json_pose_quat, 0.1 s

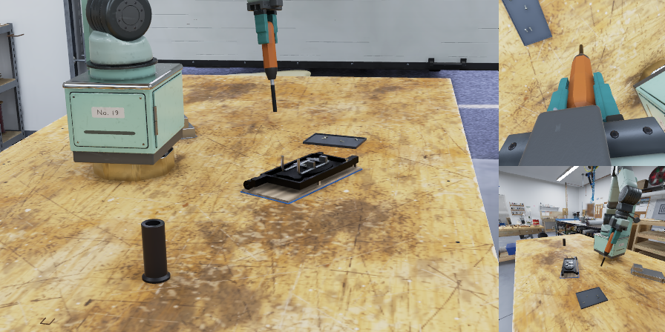R 292 249 282, 11 -19 -98, -36 -92 14, 32. Camera 637 -1728 570, -19 94 -30, 98 19 -2
{"arm": {"position": [0.292, 0.249, 0.282], "rotation": [0.086, 0.978, -0.177, 0.071], "gripper": 0.032}}

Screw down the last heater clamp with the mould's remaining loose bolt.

{"arm": {"position": [0.336, 0.217, 0.285], "rotation": [0.069, 0.968, -0.234, 0.066], "gripper": 0.000}}
